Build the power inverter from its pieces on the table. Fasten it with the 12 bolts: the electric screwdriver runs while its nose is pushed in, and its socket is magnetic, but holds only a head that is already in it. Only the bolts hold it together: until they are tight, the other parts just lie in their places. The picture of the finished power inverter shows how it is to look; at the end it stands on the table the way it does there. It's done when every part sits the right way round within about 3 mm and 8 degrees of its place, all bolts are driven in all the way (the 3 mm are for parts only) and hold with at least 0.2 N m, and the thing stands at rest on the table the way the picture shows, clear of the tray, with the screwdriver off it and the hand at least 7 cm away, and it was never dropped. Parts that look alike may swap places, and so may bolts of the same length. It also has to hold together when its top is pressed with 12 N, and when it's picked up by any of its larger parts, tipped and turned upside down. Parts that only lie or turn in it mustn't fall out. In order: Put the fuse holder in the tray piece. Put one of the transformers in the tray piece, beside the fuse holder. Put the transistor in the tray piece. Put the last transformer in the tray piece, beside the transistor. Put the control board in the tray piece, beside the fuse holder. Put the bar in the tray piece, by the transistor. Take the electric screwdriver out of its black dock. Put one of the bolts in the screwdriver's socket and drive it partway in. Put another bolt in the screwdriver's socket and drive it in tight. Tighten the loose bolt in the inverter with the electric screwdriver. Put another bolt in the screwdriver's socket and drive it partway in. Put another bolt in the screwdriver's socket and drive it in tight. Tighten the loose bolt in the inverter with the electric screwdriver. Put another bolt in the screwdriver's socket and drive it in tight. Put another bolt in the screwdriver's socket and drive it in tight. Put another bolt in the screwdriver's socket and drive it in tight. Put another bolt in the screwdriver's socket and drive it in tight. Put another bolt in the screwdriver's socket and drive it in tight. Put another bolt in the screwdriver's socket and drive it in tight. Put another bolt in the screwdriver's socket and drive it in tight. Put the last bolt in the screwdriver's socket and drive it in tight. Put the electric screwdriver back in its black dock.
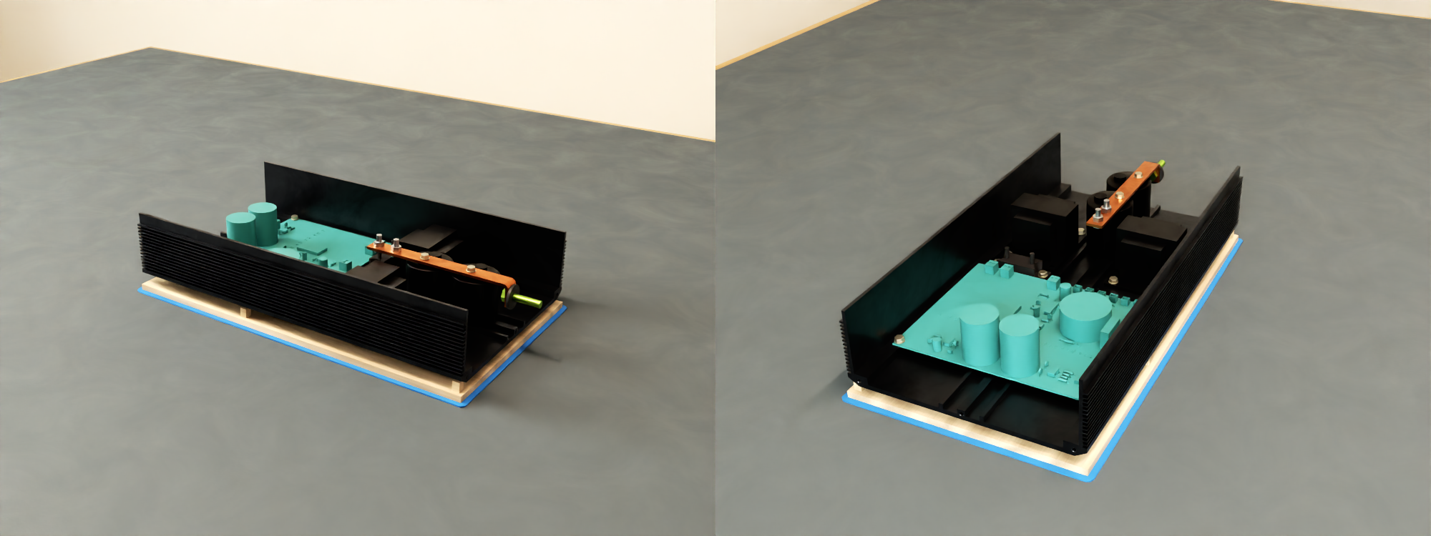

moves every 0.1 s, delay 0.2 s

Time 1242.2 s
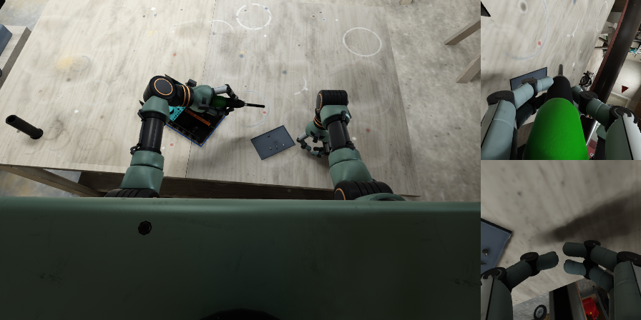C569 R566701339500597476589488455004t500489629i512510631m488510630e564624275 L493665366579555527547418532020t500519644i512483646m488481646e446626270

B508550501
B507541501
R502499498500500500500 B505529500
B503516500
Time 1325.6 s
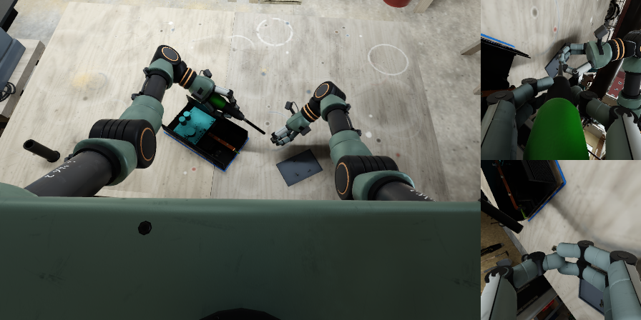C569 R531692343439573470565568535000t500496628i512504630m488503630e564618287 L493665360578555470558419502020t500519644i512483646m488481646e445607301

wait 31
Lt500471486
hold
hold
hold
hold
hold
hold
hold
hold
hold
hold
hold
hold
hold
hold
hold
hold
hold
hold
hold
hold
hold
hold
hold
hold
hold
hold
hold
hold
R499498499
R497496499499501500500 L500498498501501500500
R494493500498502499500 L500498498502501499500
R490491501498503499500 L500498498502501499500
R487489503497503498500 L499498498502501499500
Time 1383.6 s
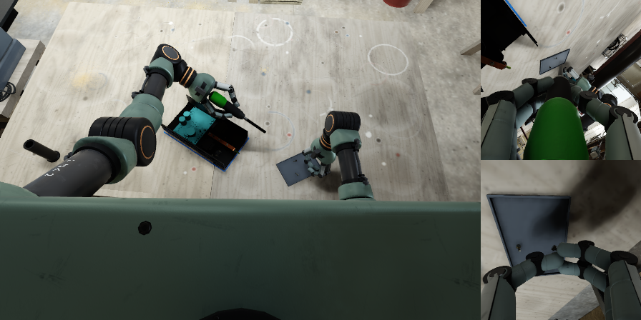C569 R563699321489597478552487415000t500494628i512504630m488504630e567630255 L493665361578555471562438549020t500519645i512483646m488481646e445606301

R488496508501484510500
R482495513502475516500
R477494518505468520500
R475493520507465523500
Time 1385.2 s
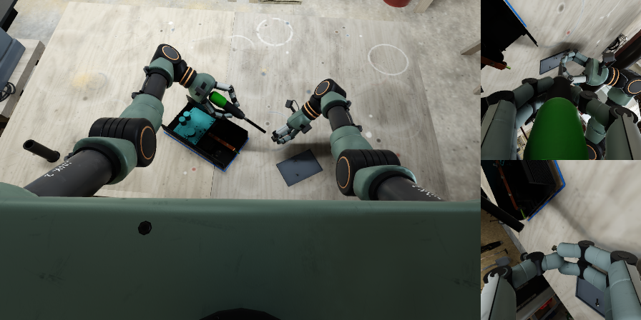C569 R532692345439573469563568537000t500495628i512504630m488504630e564616289 L493665360578555471562438549020t500519645i512483646m488481646e445607301

Rt500504497i500496498
Rt500505497m500496498
Rm500496498
Ri500495498m500495498
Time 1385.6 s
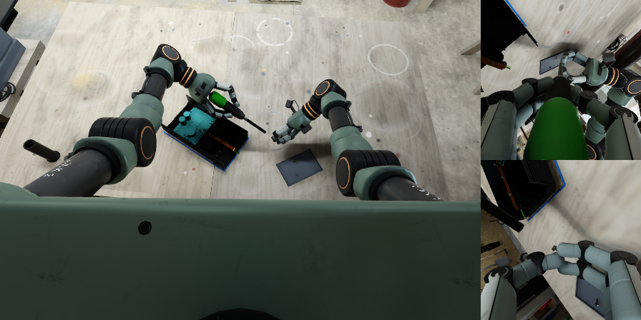C569 R532692345439573469563568537000t500495628i512504630m488503630e564616289 L493665360578555471562438549020t500519645i512483646m488481646e445607301

Rm500496498
Ri500496498
Rt500504497m500497498
hold
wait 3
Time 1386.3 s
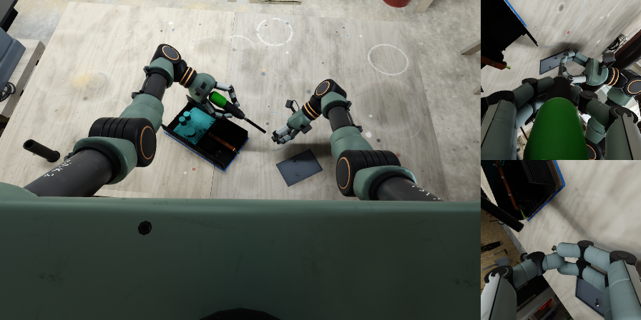C569 R532692345439573469563568537000t500495629i512504630m488503630e564616289 L493665360578555471562438549020t500519645i512483646m488481646e445607301

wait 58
R497497499499501500500
R494495500499502500500 L499498498501501499500
R490492501498503501500
R487490501497504501500 L499498498501501500500
R487490502497504501500 L500498498501500500500
R489492501498503500500
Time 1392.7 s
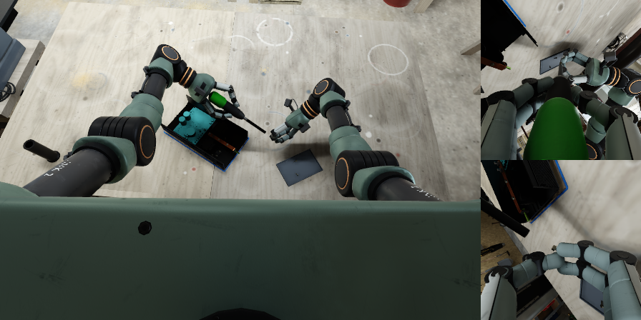C569 R529690346438572469564569533000t500495629i512504630m488503630e563616289 L493666360578555471562437548020t500519645i512483646m488481646e444606301

R494494501
R498496499
R499497499
hold
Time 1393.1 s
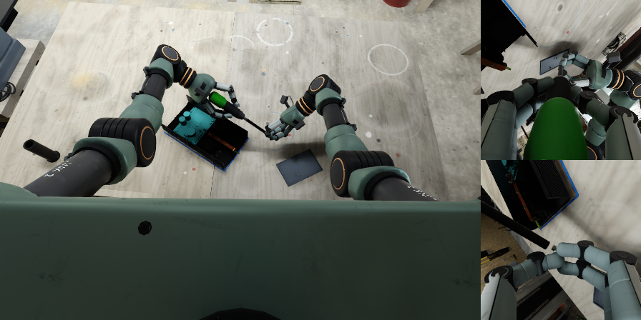C569 R525688347437571470565570529000t500495629i512504630m488503630e561616289 L493666360578555471562437547020t500519645i512483646m488481646e445607301

hold
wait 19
R499497499
hold
R498497499
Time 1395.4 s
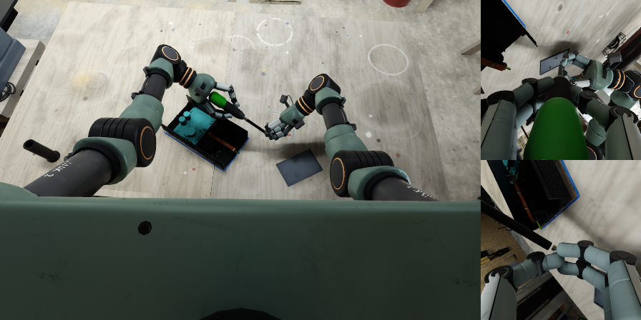C569 R525687347437571470565570529000t500495629i512504630m488503630e561616289 L493666360578555471562437547020t500519645i512483646m488481646e445607301

R498497499
R498497499
L499497499499499501500
R498498498 L500498498498499501500
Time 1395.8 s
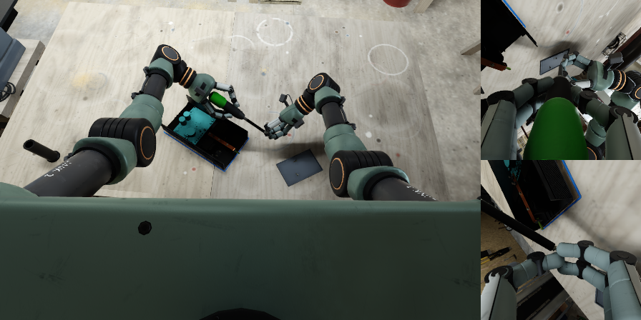C569 R524687347437571470565570529000t500495629i512504630m488503630e561616289 L493666360578555471562437547020t500519645i512483646m488481646e445607301

L500498498498499501500
L500498498498498501500
R500498499 L500498498498498501500
R501498499 L500498498498498501500
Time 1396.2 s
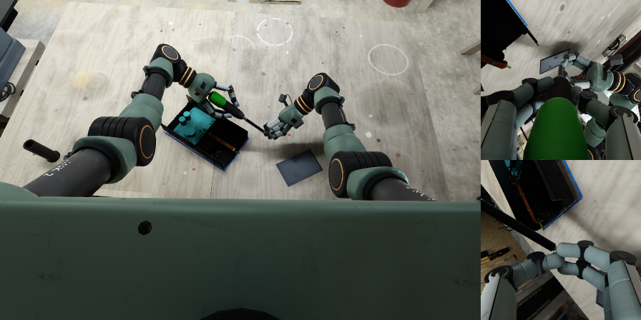C569 R524686347437571470565570529000t500495629i512504630m488503630e560617289 L493665360578555471562440551020t500519645i512483646m488481646e445607301

R501498500 L500498499498498501500
R501498500 L500498499498498501500
R500497500 L500498498498499501500
L500498498498499501500
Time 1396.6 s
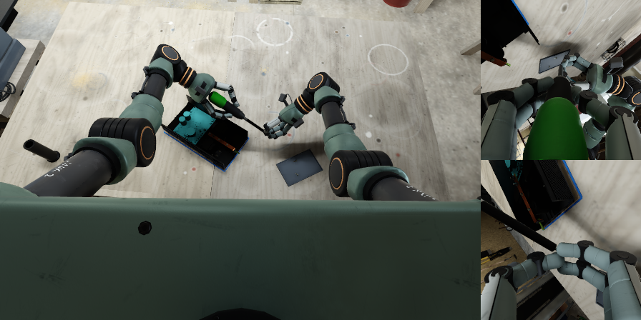C569 R524686347437571470565570529000t500495629i512504630m488503630e561616289 L493665360578555471561442554020t500519645i512483646m488481646e445607301

R499497500 L500498498497498501500
R499498499
L499498498498499501500
L500498498498499501500
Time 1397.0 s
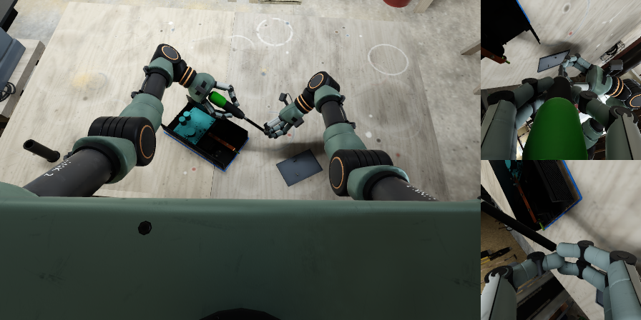C569 R524686347437571470565570529000t500495629i512504630m488503630e561616289 L493665360578555471560445558020t500519645i512483646m488481646e444606301

R499498498 L500498498498498501500
L501498498498499501500
hold
hold
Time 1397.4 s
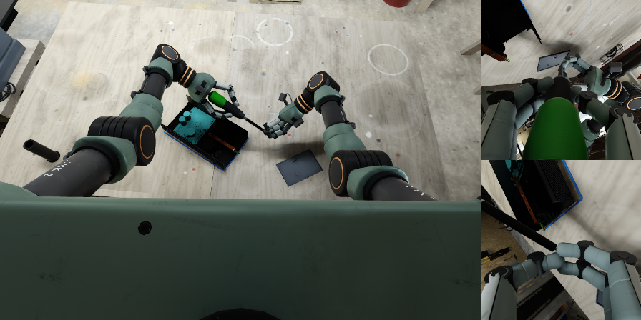C569 R524686347437571470565570529000t500495629i512504630m488503630e560616289 L493665360578555471560447561020t500519645i512483646m488481646e444606302

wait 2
Rt500504498i500497498
Rt500502499i500498499m500499499 Lt500470484
hold
R500499499t500501500i500499500m500499500
R501500498m500499500
Rt500500499
R502500498t500500499
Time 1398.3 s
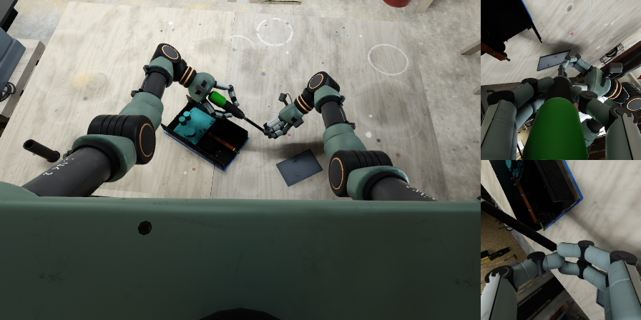C569 R524686347437571470565570529000t500495629i512504631m488504631e561616289 L493665360578555471560448561020t500519645i512483646m488481646e445606302

R502500498m500500499
R502500497t500501500
L499497498
hold
